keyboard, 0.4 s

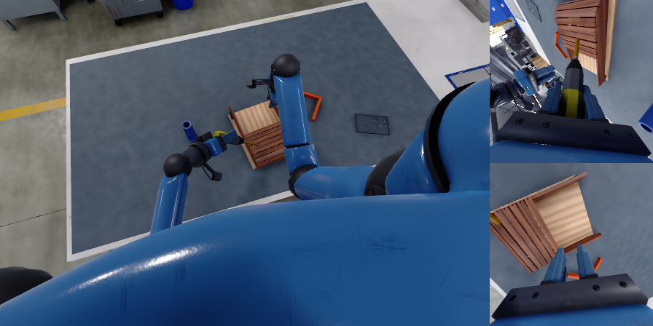R 101 694 525, -5 97 24, -19 -25 95, 24. L -55 672 366, 56 47 68, -73 67 15, 38. Base. Camera 880, 0 93 37, 100 0 0

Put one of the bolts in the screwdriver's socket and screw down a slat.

L> r1 x10 B 0 -23 0.0
